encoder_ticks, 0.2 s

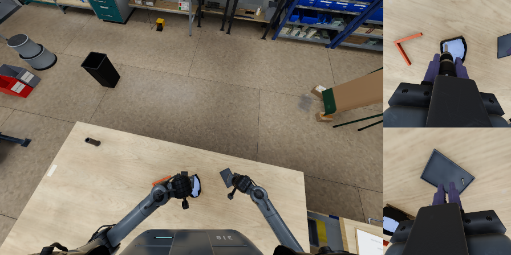R joints -34 26 -12 107 -26 -59 70, 203 -256 55, 10 3 -99, -37 -93 -6, 11. L joints -15 17 -47 127 -23 -101 68, 206 35 231, 11 -1 -99, -6 -100 0, 31. Torso joints 622. Base. Head 0 69. Camera 216 0 969, 36 0 -93, 0 -100 0
1665,2340,1912,3261,1756,1382,2847,11,1881,2242,1513,3492,1787,901,2823,31,622,0,0,2048,2048,2830

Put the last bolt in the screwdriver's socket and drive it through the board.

1681,2342,1959,3232,1634,1363,2856,11,1881,2241,1513,3493,1787,899,2822,0,622,0,0,2048,2049,2830
